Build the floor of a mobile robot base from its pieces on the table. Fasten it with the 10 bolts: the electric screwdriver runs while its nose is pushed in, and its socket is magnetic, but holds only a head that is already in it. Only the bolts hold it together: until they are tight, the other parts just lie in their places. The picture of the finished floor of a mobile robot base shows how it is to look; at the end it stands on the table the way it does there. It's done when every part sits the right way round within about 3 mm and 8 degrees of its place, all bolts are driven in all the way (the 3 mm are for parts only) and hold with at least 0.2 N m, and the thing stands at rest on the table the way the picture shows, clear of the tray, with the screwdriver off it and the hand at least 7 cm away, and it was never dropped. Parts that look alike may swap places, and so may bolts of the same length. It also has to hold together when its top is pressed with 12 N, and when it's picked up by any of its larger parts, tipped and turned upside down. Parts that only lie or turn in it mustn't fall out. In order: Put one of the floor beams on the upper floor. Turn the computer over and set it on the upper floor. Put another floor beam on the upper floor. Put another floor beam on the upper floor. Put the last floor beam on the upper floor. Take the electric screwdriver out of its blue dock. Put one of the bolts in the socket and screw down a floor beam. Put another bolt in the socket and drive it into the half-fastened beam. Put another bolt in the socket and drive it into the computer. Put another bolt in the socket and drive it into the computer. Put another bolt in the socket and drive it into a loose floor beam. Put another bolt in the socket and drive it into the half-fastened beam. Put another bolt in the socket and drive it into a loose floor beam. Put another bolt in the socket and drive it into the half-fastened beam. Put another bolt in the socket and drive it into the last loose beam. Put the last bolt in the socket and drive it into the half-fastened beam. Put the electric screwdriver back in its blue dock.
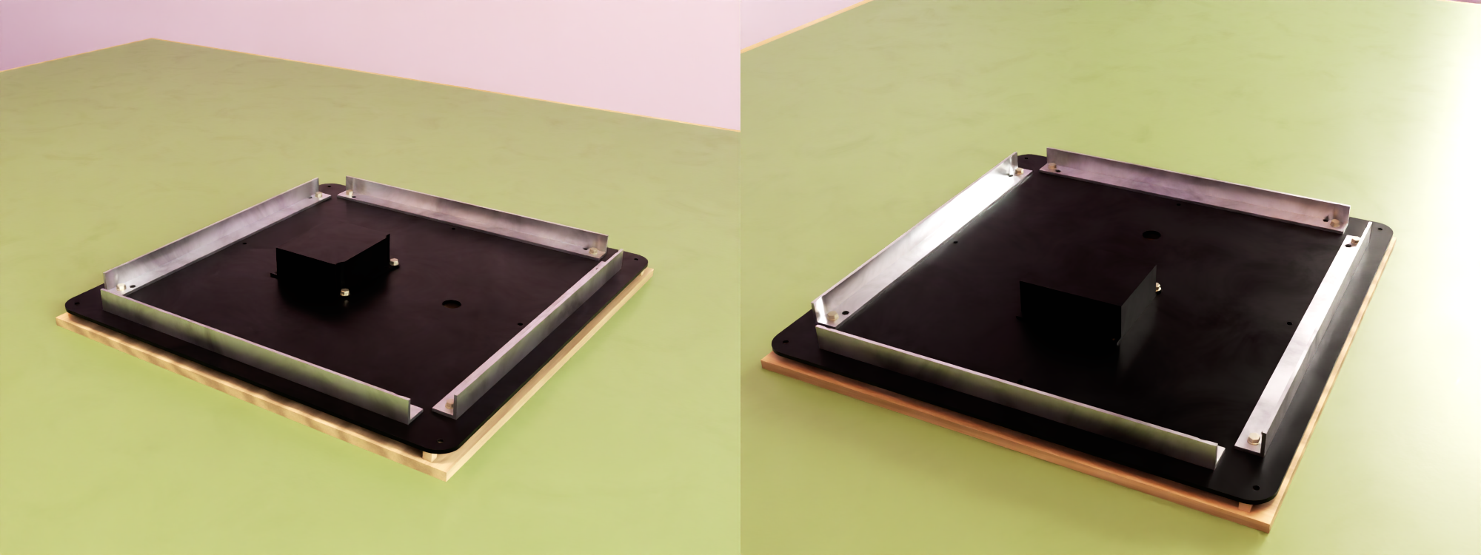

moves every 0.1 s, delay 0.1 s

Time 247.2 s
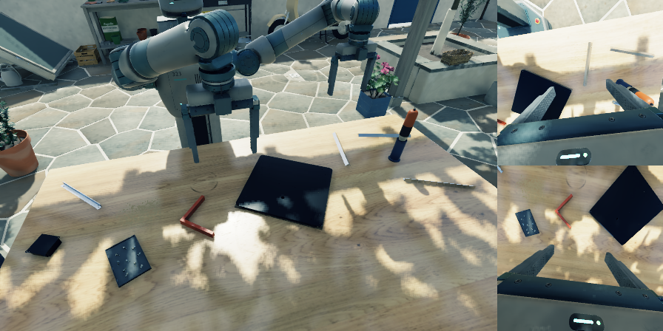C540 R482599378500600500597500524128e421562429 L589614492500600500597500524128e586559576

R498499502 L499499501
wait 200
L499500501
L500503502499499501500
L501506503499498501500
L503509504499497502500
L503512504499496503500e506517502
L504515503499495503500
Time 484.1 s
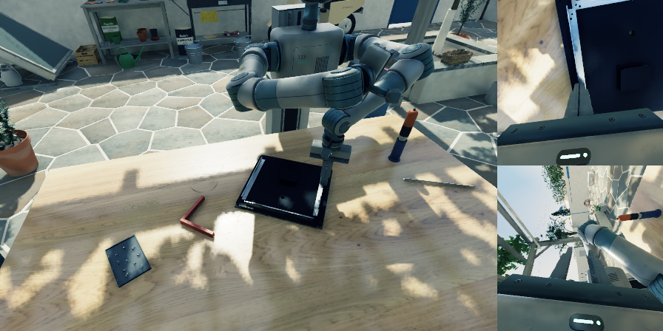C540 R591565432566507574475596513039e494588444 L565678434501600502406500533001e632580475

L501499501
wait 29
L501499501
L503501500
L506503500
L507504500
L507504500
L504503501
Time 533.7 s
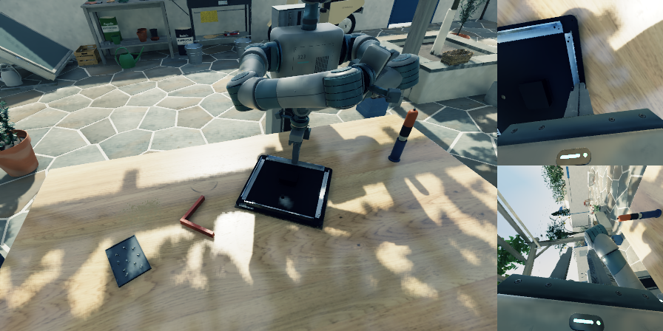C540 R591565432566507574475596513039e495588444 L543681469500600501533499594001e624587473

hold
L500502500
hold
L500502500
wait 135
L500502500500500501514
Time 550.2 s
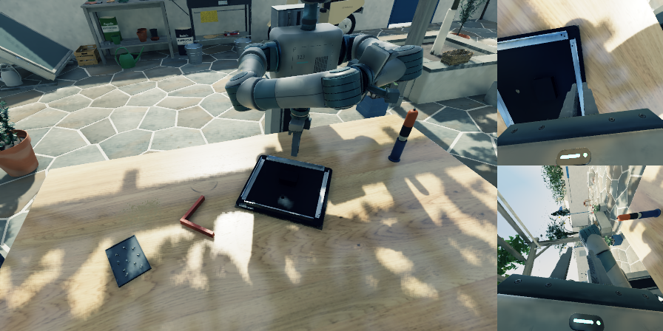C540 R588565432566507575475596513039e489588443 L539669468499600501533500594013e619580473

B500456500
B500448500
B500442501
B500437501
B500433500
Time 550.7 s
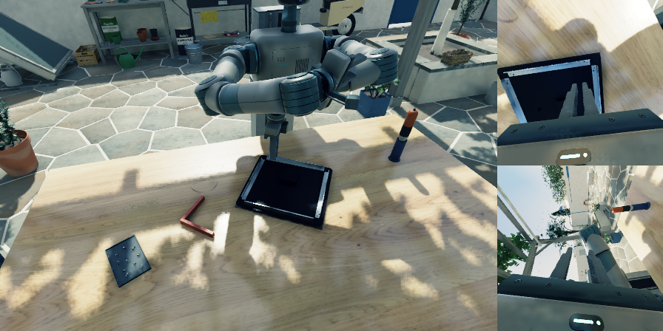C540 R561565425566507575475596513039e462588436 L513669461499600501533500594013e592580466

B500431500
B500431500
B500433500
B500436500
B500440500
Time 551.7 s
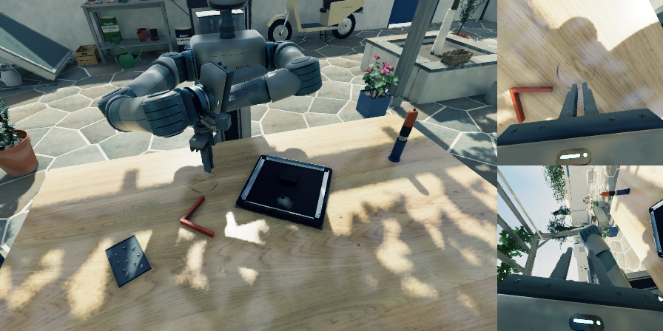C540 R501565410566507575476596513039e405588421 L453669446499600501533499594013e535580451

B500492500
hold
hold
hold
hold
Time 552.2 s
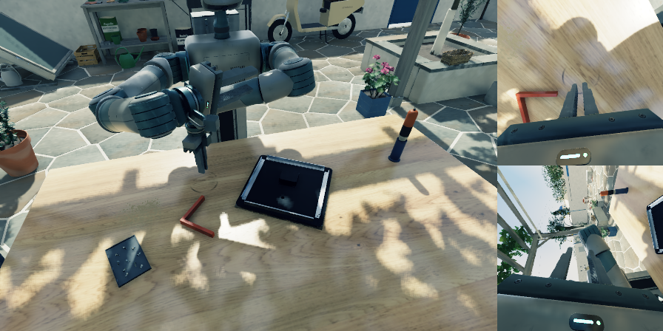C540 R499565409566507575475596513039e403588420 L451669445499600501533500594013e533580451

hold
hold
hold
hold
hold
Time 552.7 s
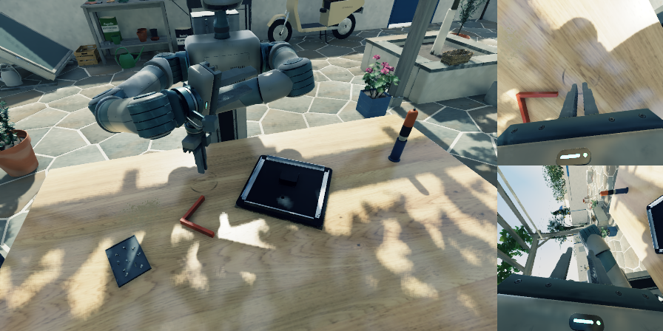C540 R499565409566507575475596513039e403588420 L450669445499600501533500594013e533580451

hold
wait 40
R499501501499500501500 L503497501500499500500
R495505500498500502500 L508494502500498500500
R487513498496500504470 L516489503500495500540
R478524496494500507500 L525482503500491500540
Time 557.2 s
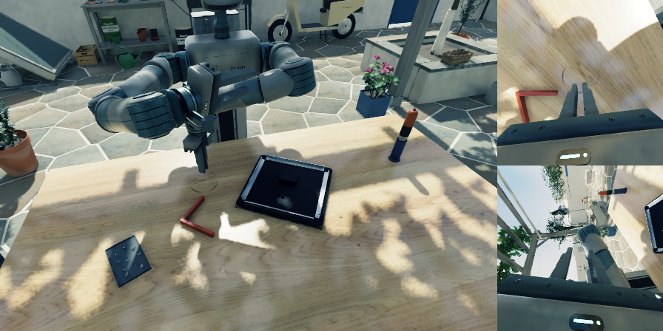C540 R497566408566510574474596511031e402587421 L452668445499600501531500595017e535579451

R468535493491499511500 L536475503500486500540
R458545490489499514500 L547468503500482500518
R452550488487499516500 L556464505500479500500
R447554486486499517500 L560463506500478500500
R446555486485499518500 L561464508500478500500e559473524
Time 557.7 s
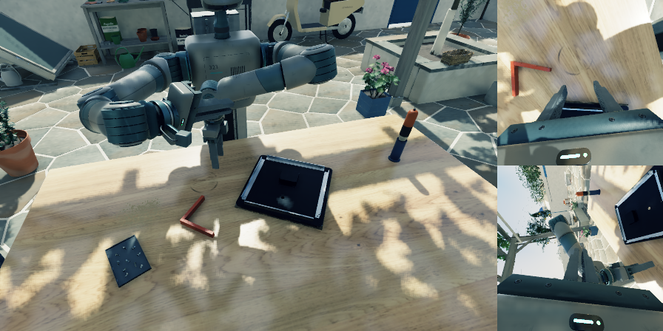C540 R480584403562532572457590497008e392587422 L471656447498600500507500600066e554570456

R445557486485499518500 L561465507500477499500
R445557486485499518500 L562466506501477499500
R445555485485498517500 L562467505501477499500
R446554484485498517500 L563469504501477499500
R448554483485499517500e481498507 L563470505500478499500e554484538
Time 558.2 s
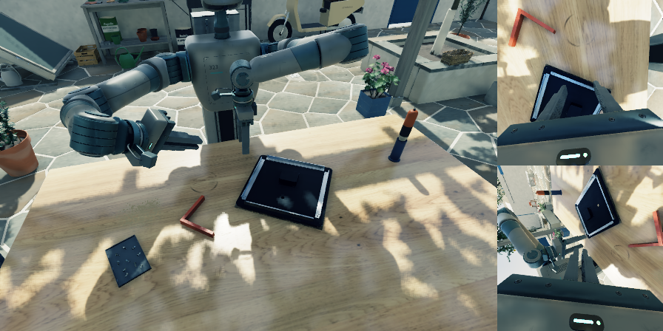C540 R458608396550560563437575479008e381587425 L496642449499600500475500597066e578560469

R447555483485499518500 L561472507500477500500
R447555483484499518500 L560473508500478500500
R447555483484499518500 L559474509501477499500
R447555482484499517500 L559475509501477499500e542492544
R446555481485499517500 L560475509500477499500
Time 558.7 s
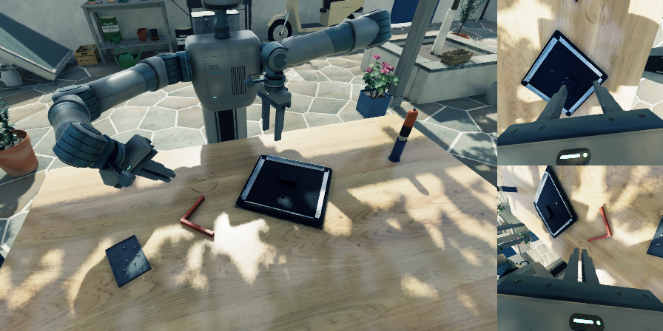C540 R436631388532582548422552464008e371588428 L520631452499600500445500584066e598556487

R445555481485499517500 L561476509500478499500
R445553481485499517500 L562477510500478499500
R445551481484499517500 L562479509500478499500e534503546
R445551481484499517500 L561481509500477499500
R445551482484499517500 L559482509501477499500
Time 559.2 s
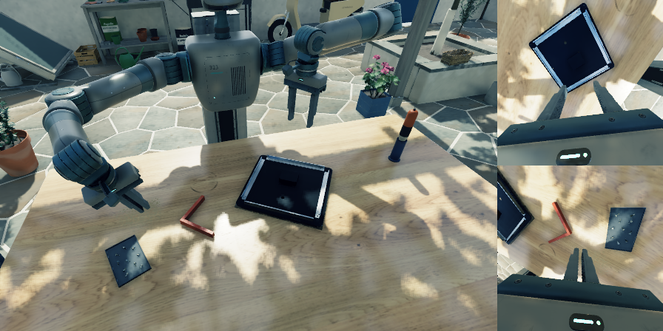C540 R414653380511595529414524455008e362592433 L546622455499600499421500562066e614556508

R450550484486499515500 L558483510501477500500
R457547486488499513500e487511508 L558485511500477500500e523508541
R468542490491499509500 L559487511500477499500
R479536495494499506500 L560489512500478499500
R488528498496500503500 L560491511500478499500
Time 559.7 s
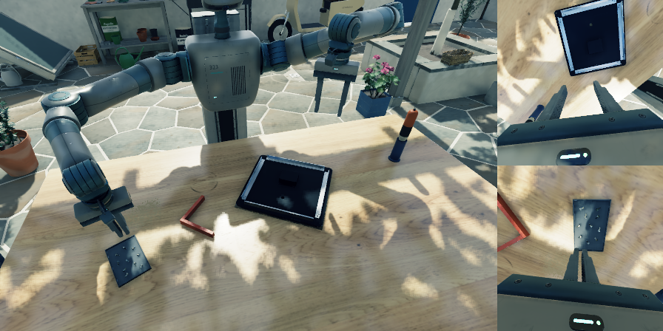C540 R397672374494599514413502452008e355597436 L569617460499600499406499533066e624560525

R494519499 L560491511500478499500
R498511500 L560491511500477499500e513512531
L559492512501477499500
R500501501 L558494512501477499500
L558495512500477499500
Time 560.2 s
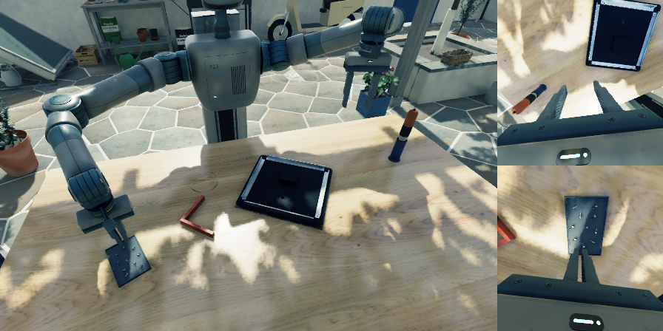C540 R396678374493599512412500452008e355599436 L594613464499600500400499502066e630566540

L558497512500477499500
L558498513500478499500
L558499514500478499500e505512520
L558500515500478499500
L557500515500477499500
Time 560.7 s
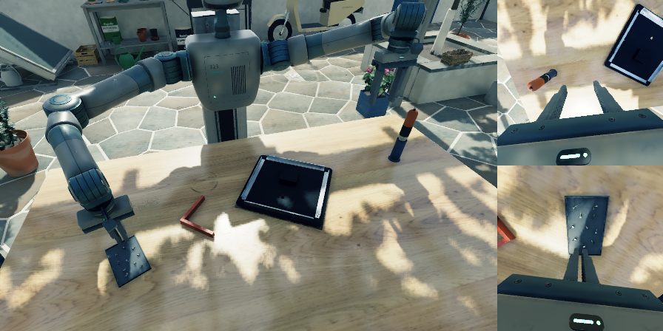C540 R396678374493599512412500452008e355599437 L618613470499600500405499470066e633572550

L557502514500477499500
L557504514501477499500
L557507514501478499500
L552510513500479499500e502507508
L545515512500482499500
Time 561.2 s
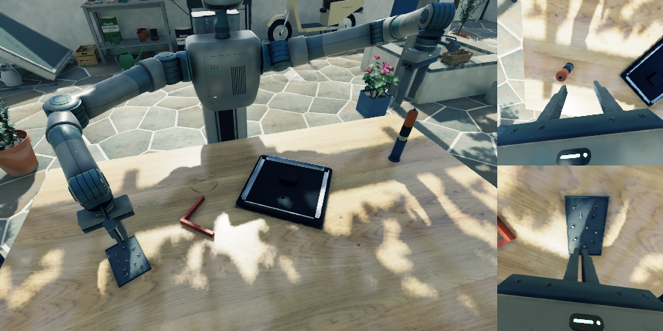C540 R396678374493599512412500452008e355599437 L641615475499600500419499441066e634577555

L535519510500486499500
L523521508500491499500
L513520504500495499500
L506516502
L502510501500499499500
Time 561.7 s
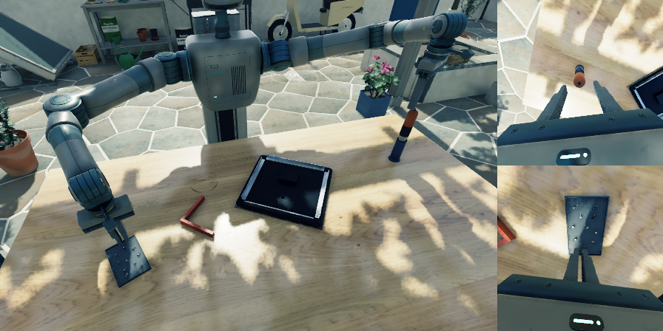C540 R396678374493599512412500452008e355599437 L651623478499600500428500431066e635581558

hold
hold
hold
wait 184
R498499499499499500500 L499501500
R497499497497498499500 L500504500
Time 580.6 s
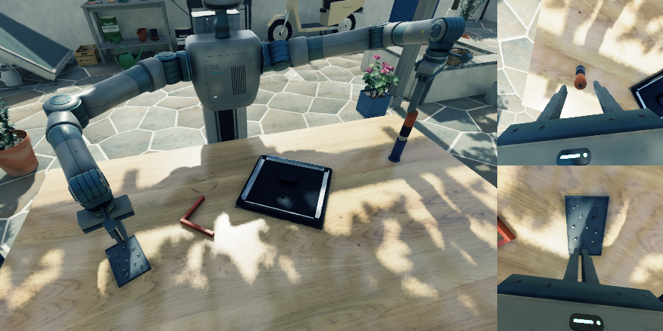C540 R396678373493599512412500452008e355599436 L651625478500600500428500431066e635582558

R496498494493496496500 L501511500
R495498491489495494500 L501519500
R493497486486493491500 L501527500
R492497483484491490500 L500533500
R492498482483490488500 L500537500
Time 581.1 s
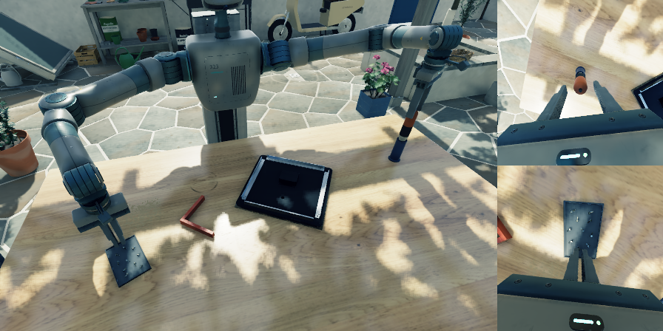C540 R394677369501600497417500445008e347600442 L652633478500600500428500431066e635585559

R493499483483491488500 L500538499
R494502485486492489500 L499534499
R495503488489494492500 L499528500
R496506492493496495500 L499519501
R498505496496498497500 L500511501
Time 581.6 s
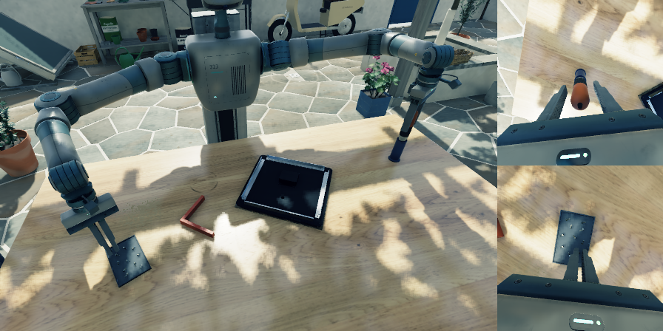C540 R392678363516597480423500436008e339603449 L652647477500600501428500431066e636589560

R498504499
R499501500499500499500
hold
L499499501
hold
L499499501500500500460
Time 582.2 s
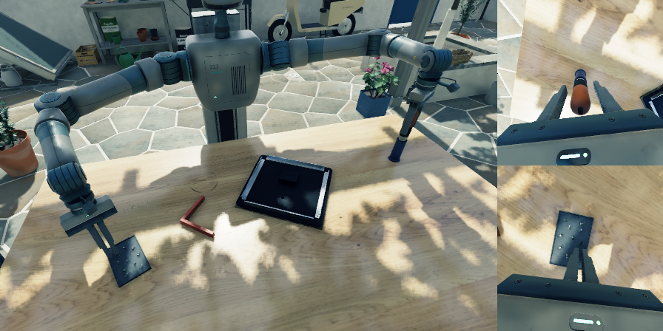C540 R392679362517596479423500436008e338604450 L652648477500600500428500431066e636589561

L499499501500500500460
L499499501500500500460
L500499501500500500464
hold
hold
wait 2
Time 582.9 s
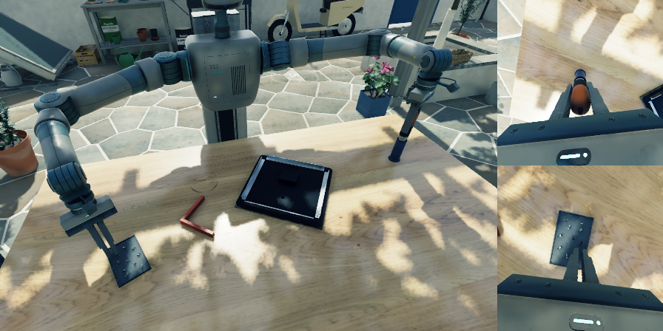C540 R392679362517596479423500436008e338604450 L652648477500600500428500431036e636589561

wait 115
R501500500
R502501498501500501500
R504502495503501503500
R506503492505502504500
R509504490507503505500
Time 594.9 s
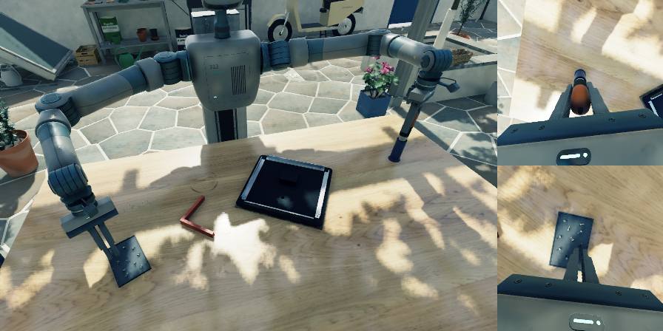C540 R393680360514597482423500437008e341604447 L652648477500600500428500431036e636589561

R511505489507503506500
R510506489507503506500
R509507490506503506500
R506508493505502504500
R504508496
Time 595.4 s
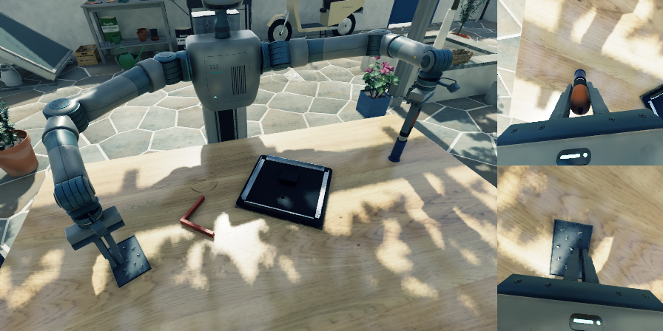C540 R397683356507599490420500440008e353604438 L652648477500600500428500431036e636589561

R501507499
R501504500
R500502501
hold
hold
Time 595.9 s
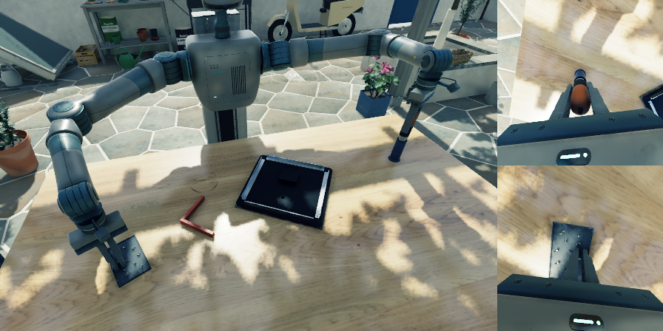C540 R397685356506599491420500440008e355605437 L652648477499600500428500431036e636589561

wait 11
R499499500
R499498500
hold
hold
R499499501
hold
R499500501
R500500501500501500492
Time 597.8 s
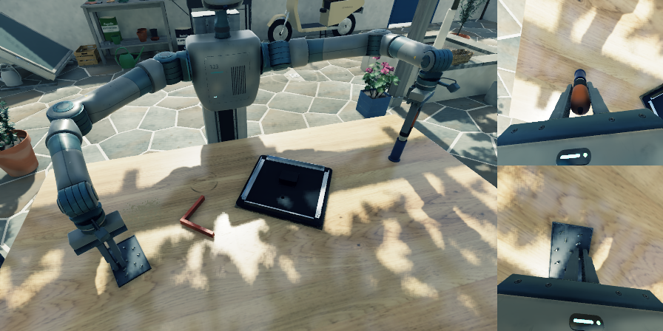C540 R397685356506599491420500440008e355605437 L652648477499600500428500431036e636589561

hold
hold
hold
hold
hold
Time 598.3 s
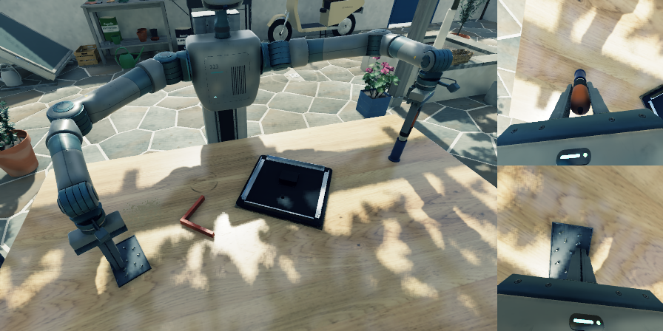C540 R397685356506599491420500440001e355605437 L652648477499600500428500431036e636589561

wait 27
R499497501 L500496501
R499495501 L499492501
R500488501 L499483501
R501481502 L499473500e499489495
R504476504501501501500 L499461500
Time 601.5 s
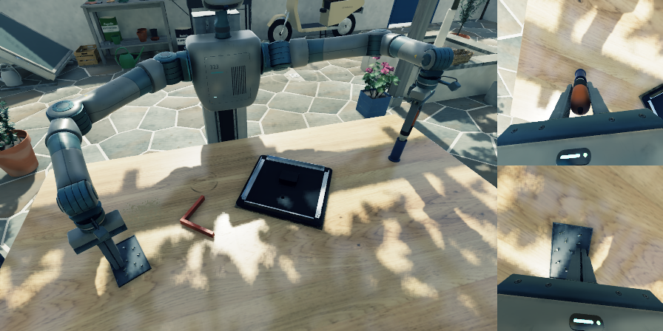C540 R398682356506599491420500440002e354604437 L652645477500600500428500431036e636588560

R508474507503503502500 L499453501
R516477513506506504500 L499448501
R524481520509510506500 L498446500
R532487527511513507500 L495449500500502500500e496479488
R539490532514516507500e533490481 L490454499500505500500
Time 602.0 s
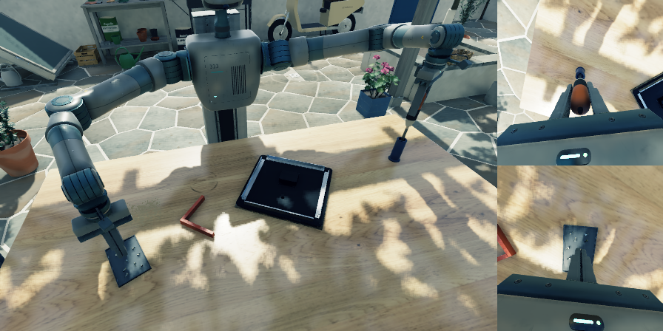C540 R406673363499600501413499451002e359599434 L652624477500600500427500431036e635582557

R542493536515517507500 L482462497500509500500e496482490
R545493537516518507500e540494480 L473469494500514500500
R545495538517518506500 L465478492500519500500e497490488
R546493538517518505500e540499483 L459482490500522500500
R546494539517518504500 L456487490500524500500e496492487
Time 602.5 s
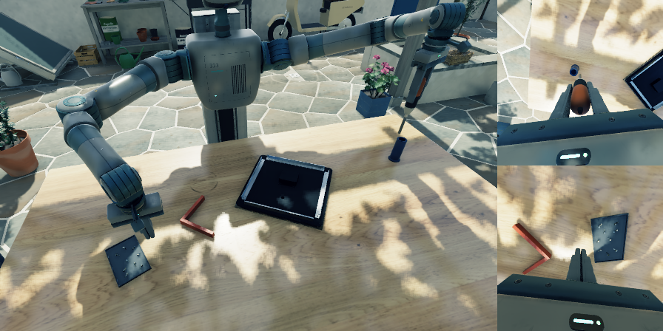C540 R423671376493597522404500472002e373597427 L642614474500600500415500447036e634575554

R547492539517518503500e536503487 L453488489500525500500
R547493538518518502500 L452489488500525500500e495491483
R549492537518518502500e535506489 L452488487500525500500
R548493536518518501500 L452491488500525501500
R549491536518518500500 L453491487500525501500
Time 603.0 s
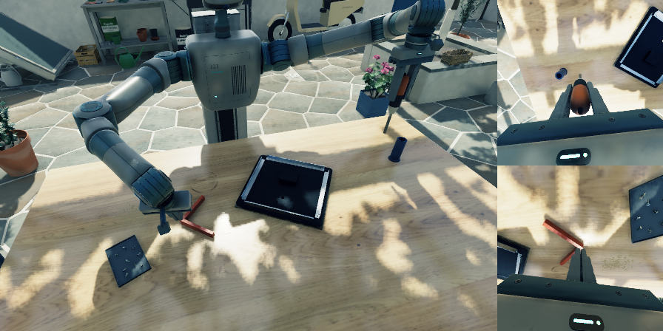C540 R443668392498589546400499497002e386599423 L623610469501600500402501480036e632571548

R549490535517518498500 L452491488500525501500
R550491535517518497500 L453492488500525500500e493484478
R550491534517518497500 L452492488500525500500
R550491534518518496500 L451493487500525500500
R550491534518518495500 L451494488500525501500
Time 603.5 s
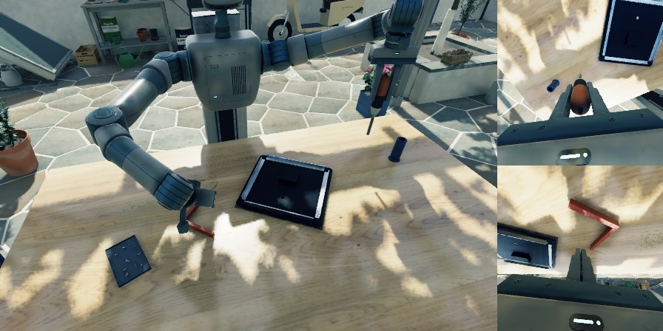C540 R464665406514575565402499522002e393604421 L604608463500600500401500516036e630565540

R549490533517518494500 L452494488500526501500e489485474
R549490533516518493500 L453494489500526501500
R549490534516519492500 L453495489500525500500
R550490534516519491500 L453496489500525500500
R551490534516519490500 L452496488500525500500
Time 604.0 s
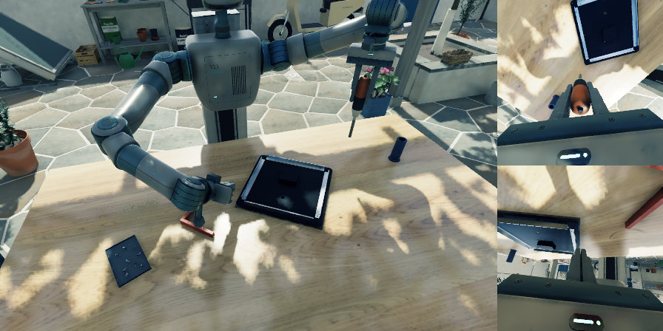C540 R484661420538556573411499546002e392613422 L585607457500600501413500550036e625560529

R552490532515518490500 L452496489500525500500e483487469
R552490532514518489500 L452496489500525501500
R548491529512517489500 L452496489500525501500
R541491525511516490500 L453497489500525501500
R531493519508513492500 L453498488499525500500e478489466
